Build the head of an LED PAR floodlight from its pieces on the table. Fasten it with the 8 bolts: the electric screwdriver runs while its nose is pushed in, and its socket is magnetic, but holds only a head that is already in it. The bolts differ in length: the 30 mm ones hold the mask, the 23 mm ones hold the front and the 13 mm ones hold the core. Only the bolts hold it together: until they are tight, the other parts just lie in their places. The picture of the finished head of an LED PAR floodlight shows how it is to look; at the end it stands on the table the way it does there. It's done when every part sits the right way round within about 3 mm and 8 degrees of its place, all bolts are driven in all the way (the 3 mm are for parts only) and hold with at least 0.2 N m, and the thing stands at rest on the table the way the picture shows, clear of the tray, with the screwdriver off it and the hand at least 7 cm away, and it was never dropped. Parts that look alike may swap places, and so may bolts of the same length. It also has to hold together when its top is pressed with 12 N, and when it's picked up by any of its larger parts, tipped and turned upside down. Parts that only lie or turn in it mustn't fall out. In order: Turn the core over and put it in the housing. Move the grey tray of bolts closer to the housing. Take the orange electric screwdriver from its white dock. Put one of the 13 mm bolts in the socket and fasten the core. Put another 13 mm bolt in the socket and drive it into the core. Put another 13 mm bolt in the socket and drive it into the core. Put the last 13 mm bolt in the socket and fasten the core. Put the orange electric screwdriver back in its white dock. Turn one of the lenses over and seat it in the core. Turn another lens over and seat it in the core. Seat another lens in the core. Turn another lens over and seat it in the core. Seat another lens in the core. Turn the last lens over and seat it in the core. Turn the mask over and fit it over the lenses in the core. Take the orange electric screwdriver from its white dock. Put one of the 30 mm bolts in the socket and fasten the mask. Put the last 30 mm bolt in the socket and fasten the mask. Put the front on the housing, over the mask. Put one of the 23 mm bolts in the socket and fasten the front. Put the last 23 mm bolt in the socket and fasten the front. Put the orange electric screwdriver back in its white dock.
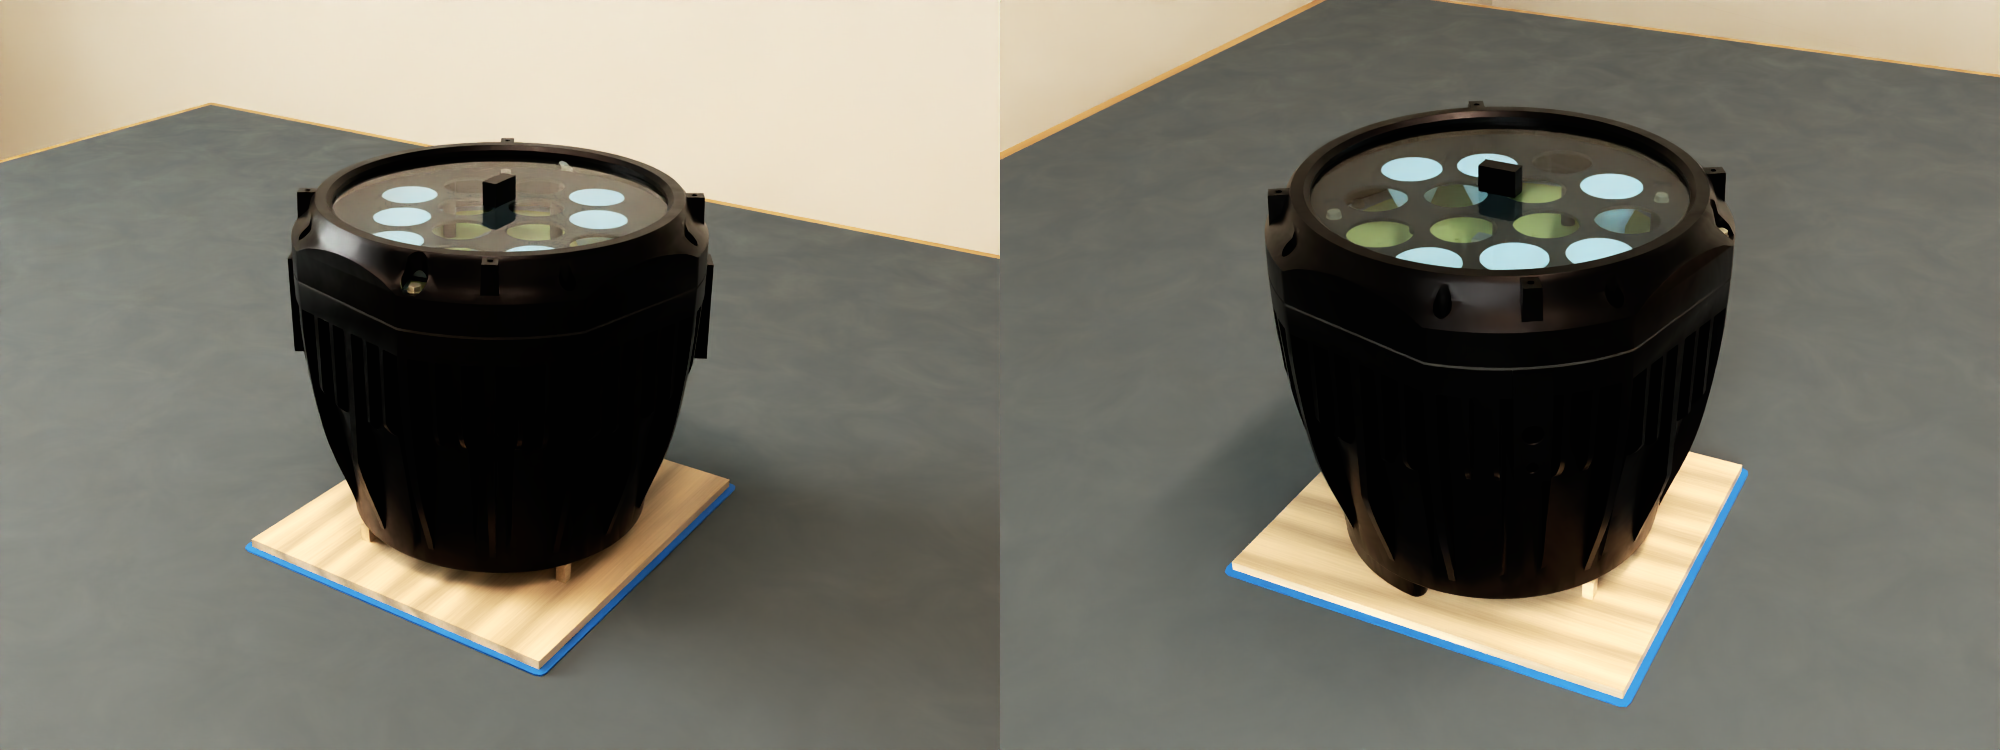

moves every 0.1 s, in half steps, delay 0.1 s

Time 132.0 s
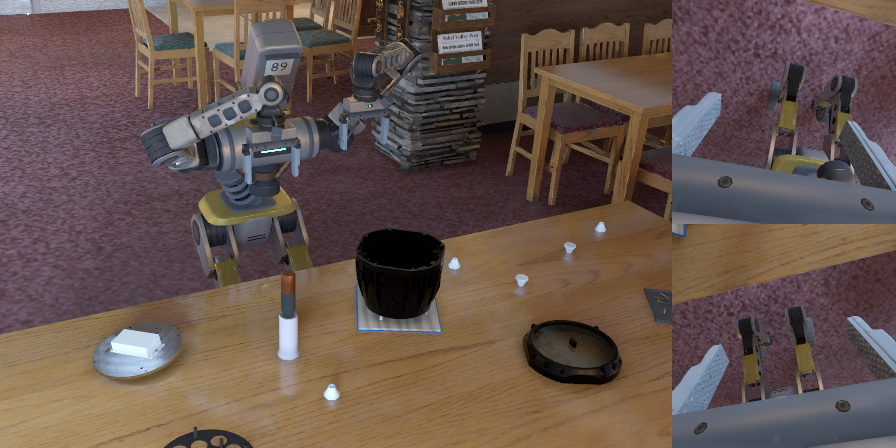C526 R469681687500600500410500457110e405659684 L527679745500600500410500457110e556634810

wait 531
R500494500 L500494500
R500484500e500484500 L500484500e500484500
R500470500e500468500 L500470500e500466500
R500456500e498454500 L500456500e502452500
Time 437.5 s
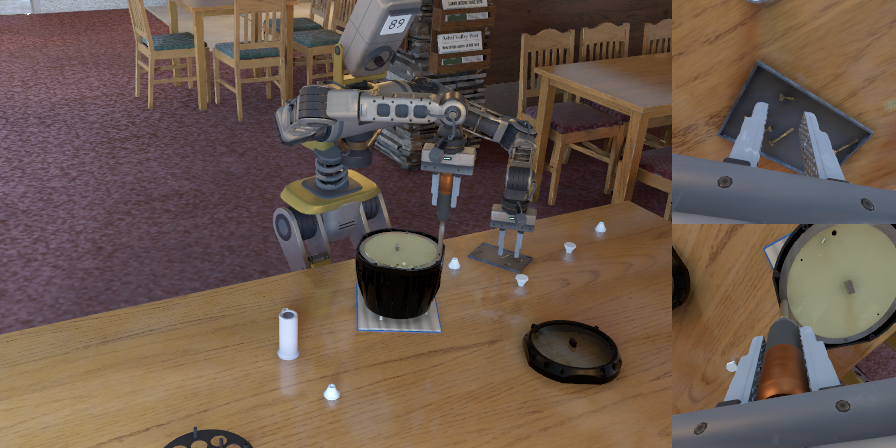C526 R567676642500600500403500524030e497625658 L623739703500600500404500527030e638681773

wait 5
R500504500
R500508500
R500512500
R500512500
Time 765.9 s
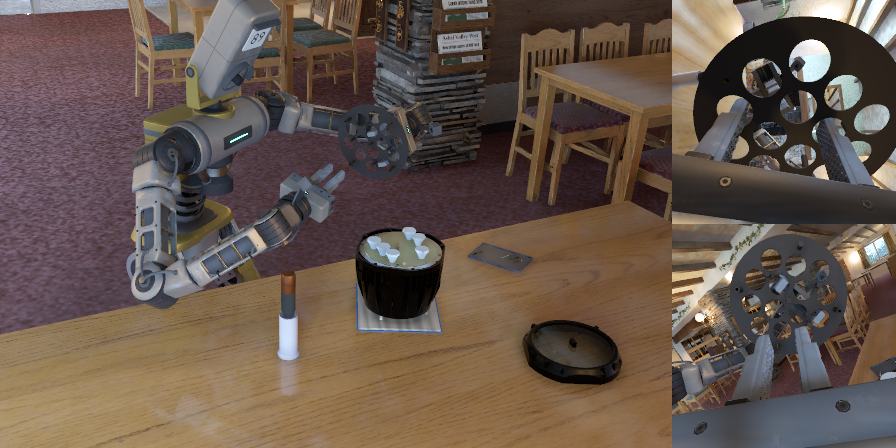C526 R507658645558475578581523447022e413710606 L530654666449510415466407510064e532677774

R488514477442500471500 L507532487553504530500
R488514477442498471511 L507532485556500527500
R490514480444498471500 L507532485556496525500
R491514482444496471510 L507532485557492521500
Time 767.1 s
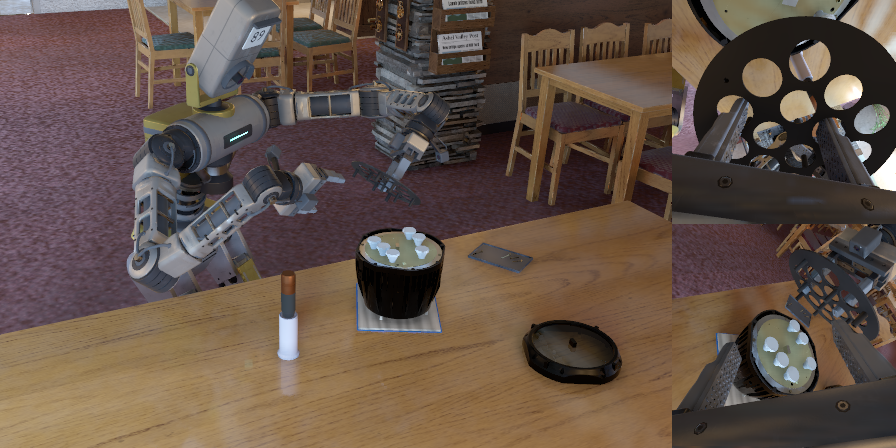C526 R503667635558541571560420497085e416692596 L536674658452575454521459411064e534650749

R507510497442494471500 L512528488549460491500
R508510500444494471506 L512526490545458488500
R509510504444492471500 L512526488541458485500
R511510506444492473500 L512526488538456483500e472470452
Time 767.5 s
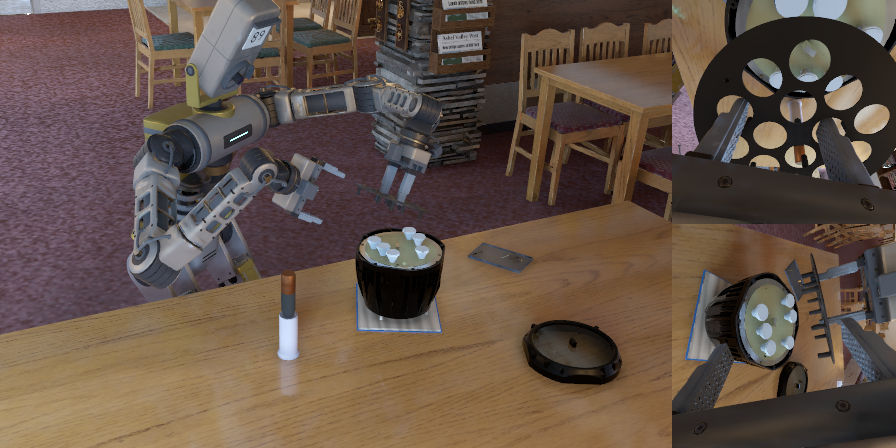C526 R504670635565554553541416536100e417689594 L539680655469591472546489412064e530643738

R515508509444494473500 L514524488536452480500
R514508511444494475500 L514522490530452479500
R516506513442494475500 L512522492526458480500
R517506515442496475500 L511526496522464482500
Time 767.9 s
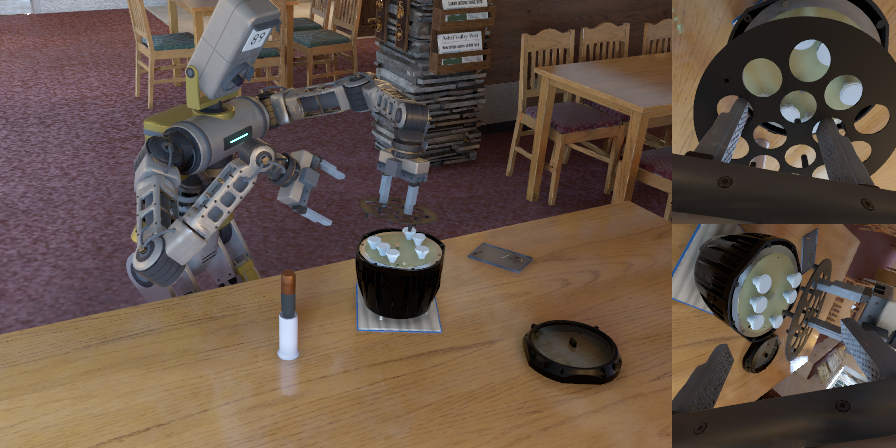C526 R508672637576559528521437575100e420687593 L542686653491599492576501435064e523637726

R521504518442496475500 L507530497515472485500
R521504520443496477500 L505532497510482490500
R521504520445496478500 L502532498505490495500
R519502518447498480500 L500526498
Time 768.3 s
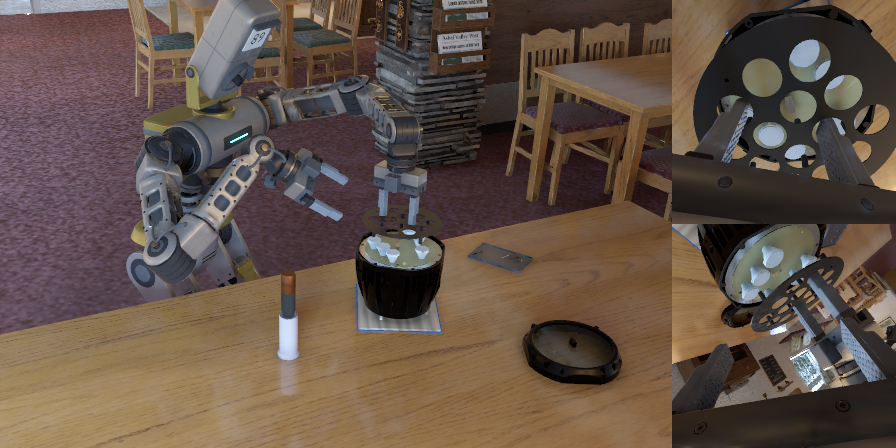C526 R512673641584554509511467594100e424686594 L543692652500600500585500447064e521638722

R517500517454500483500 L502518500
R513498517466500485500 L502512500500500500500
R508498510479498490500
R505498505489500496500
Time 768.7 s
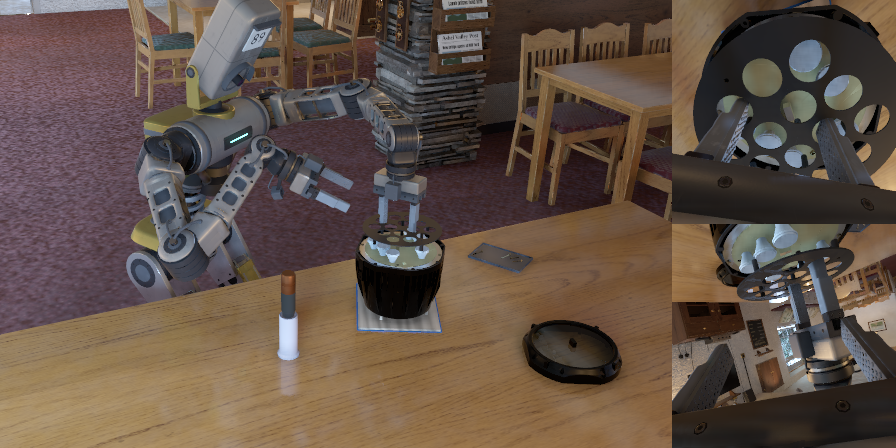C526 R515673644590543494508497600100e431685596 L543696652500600500585500448064e522640721

R502498502494500499500
R502500502
hold
hold
hold
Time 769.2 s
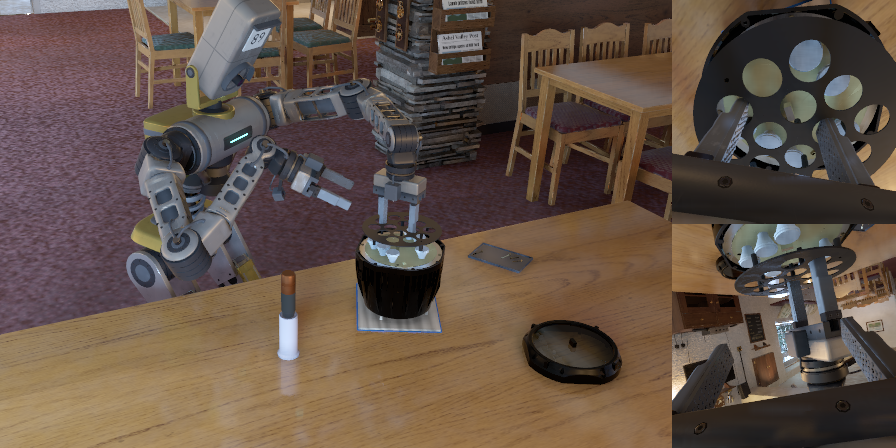C526 R516673645590542493508500600100e432685596 L543696652500600500585500448064e522640721

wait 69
L502502500
L502506500
L500510500502498498500
L498512500e497498495
L498516502
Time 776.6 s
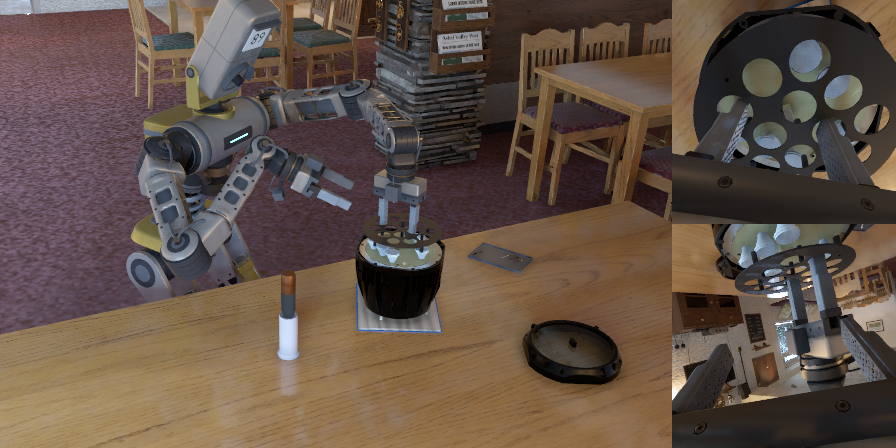C526 R516673645590542493508500600100e432685596 L543697652501600500585499448064e522641721

L500516502
L502514502
L502508500
hold
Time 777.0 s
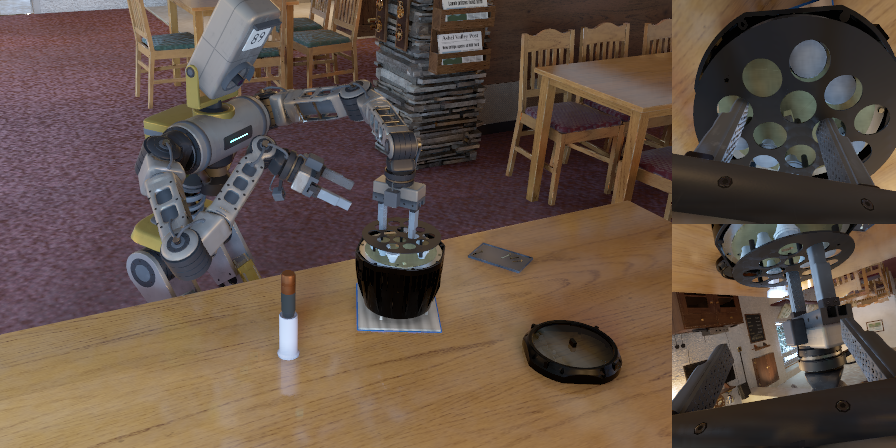C526 R516673645590542493508500600100e432685596 L543700653501600501586499448064e522641721

hold
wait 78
L498502500
L498506500
L500512498e506516501
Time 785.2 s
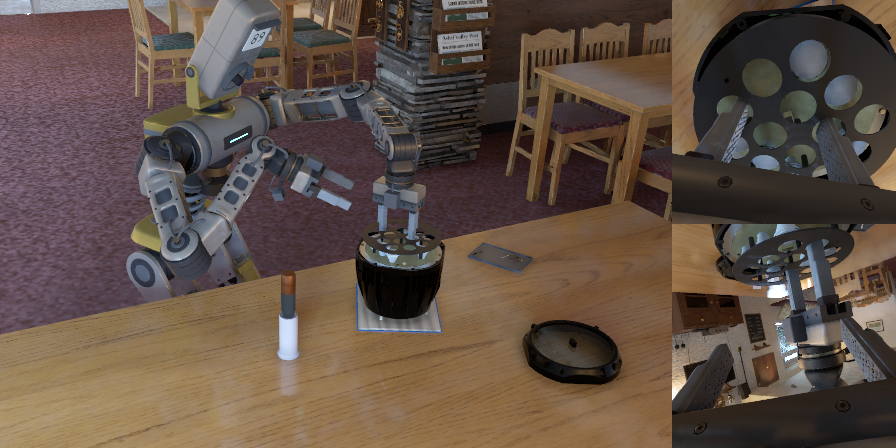C526 R516673645590542493508500600100e432685596 L543701653501600501586499448064e522641721

L502512498
hold
hold
hold
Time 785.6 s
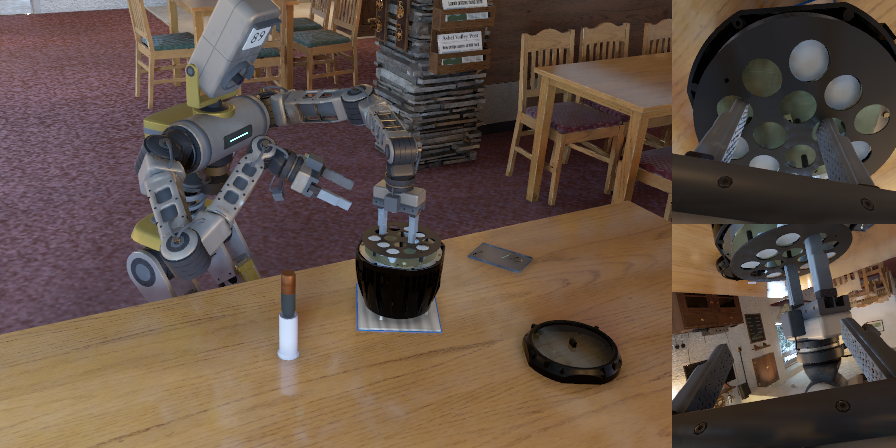C526 R516673645590542493508500600100e432685596 L543703652501600501586499448064e523644721

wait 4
L500498500
hold
L498500500
L498502500
hold
hold
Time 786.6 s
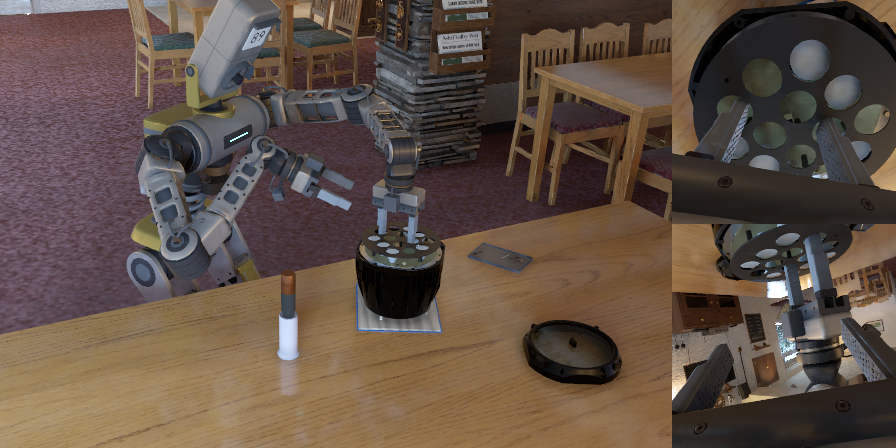C526 R516673645590542493508500600100e432685596 L543703652501600501586499448064e523644721

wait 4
Le502508502
hold
Le504512501
hold
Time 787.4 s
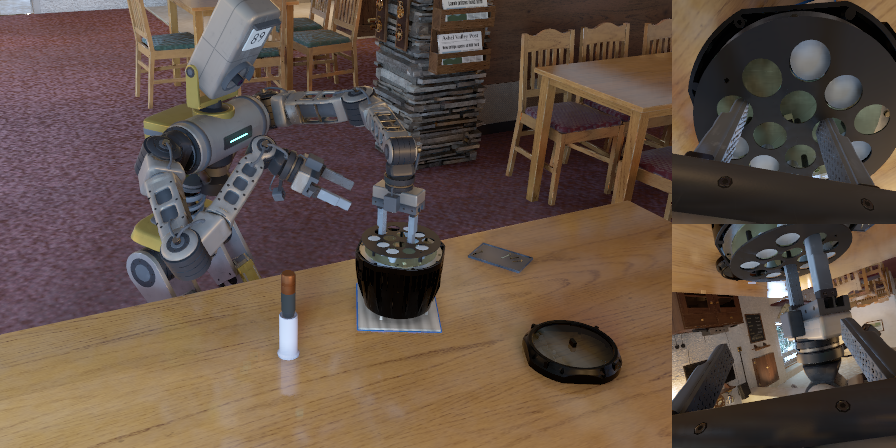C526 R516673645590542493508500600100e432685596 L543703652501600501586499448064e523645721

hold
hold
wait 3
L500498500
L500496500
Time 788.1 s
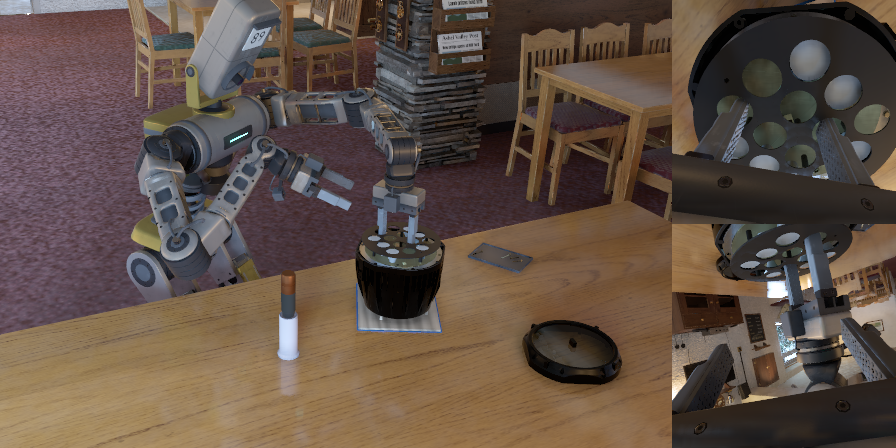C526 R516673645590542493508500600100e432685596 L543703652501600501586499448064e524646721

hold
L500500500
L500502500
hold
hold
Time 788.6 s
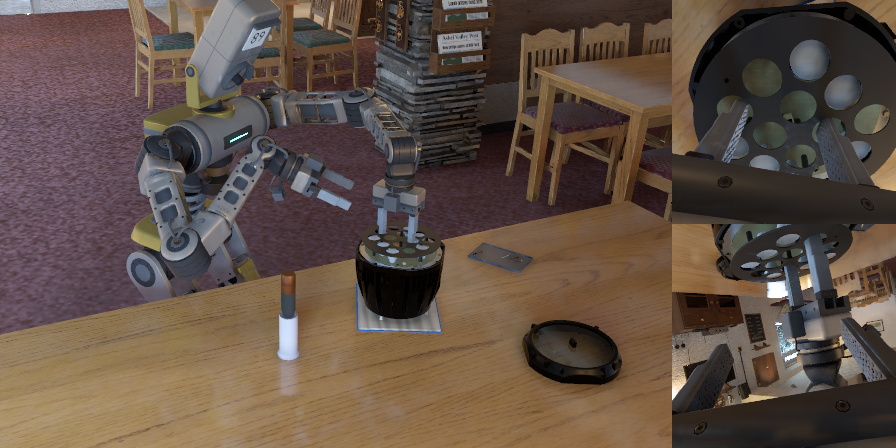C526 R516673645590542493508500600100e432685596 L543703652501600501586499448064e524646721

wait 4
L502498500
hold
L500500500
hold
L500502500
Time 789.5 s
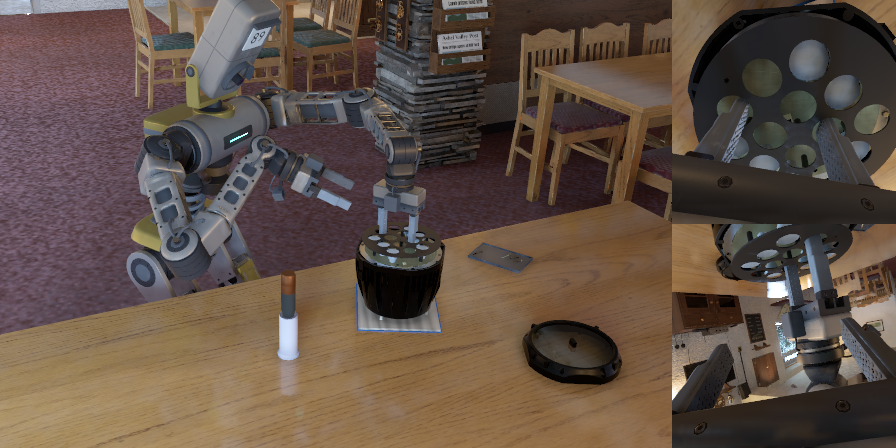C526 R516673645590542493508500600100e432685596 L543703652501600501586499448064e524646721

hold
hold
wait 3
L500504500
L500508500e504518501
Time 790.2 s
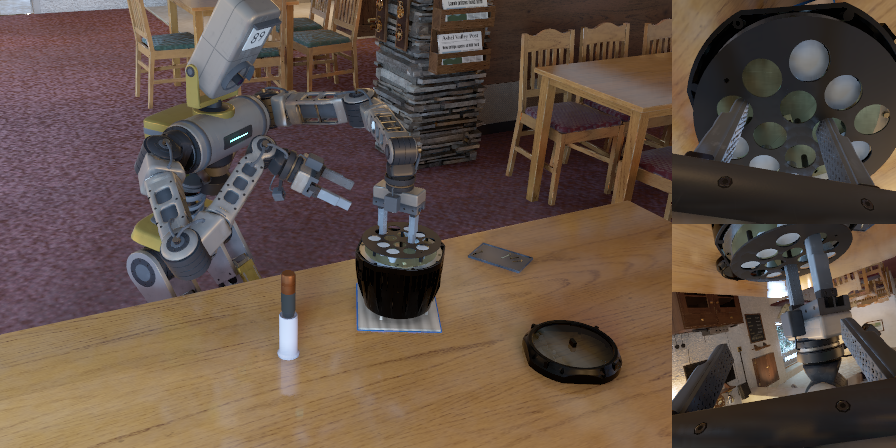C526 R516673645590542493508500600100e432685596 L543703652501600501586499448064e524646721

L500508500
R500500500
hold
hold
hold
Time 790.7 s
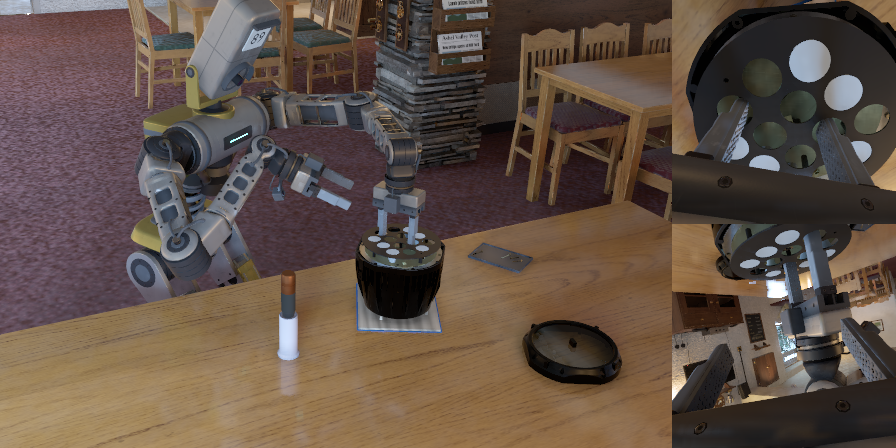C526 R515673645590542493508500600100e432685596 L543704652501600500585500448064e524648722

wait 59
L500500500
L500496500
L500490502
L500486502
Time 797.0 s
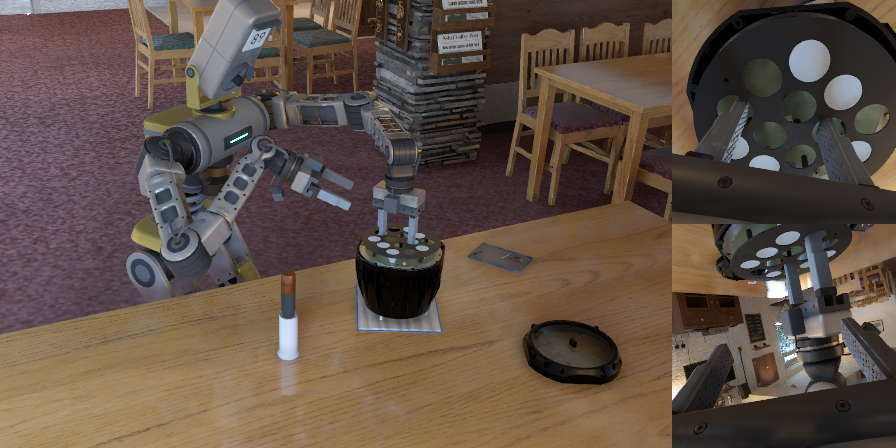C526 R516673645590542493508500600100e432685596 L543703652501600501586499448064e524648722

L502486500
L502490500
hold
hold
